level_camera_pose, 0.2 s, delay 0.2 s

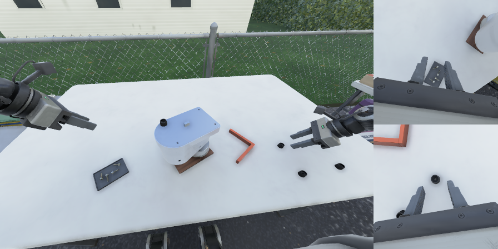R 462 428 326, -43 87 25, 49 0 87, 48. L -300 261 267, 29 87 41, 82 1 -58, 34. Base. Head -7 45. Camera 485, 0 71 71, 100 0 0
R616607332457587525549500587048 L425565317529587541582501442034 B500500500 E500500

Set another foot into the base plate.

R611615334457587524549500587036 L425565317529587541582500442034
